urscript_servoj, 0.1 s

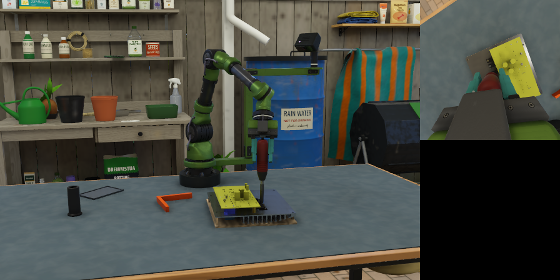R joints -26 16 -4 100 -32 56 35, 449 128 190, 35 -12 -93, -31 -95 1, 40. Camera 1863 -316 510, -97 19 -17, 19 98 -1
servoj([-0.4564, 0.2850, -0.0777, 1.7492, -0.5614, 0.9794, 0.6089])
rq_move(146)

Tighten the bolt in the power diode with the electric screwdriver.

servoj([-0.4484, 0.3001, -0.0829, 1.6920, -0.5720, 0.9986, 0.5875])
rq_move(254)
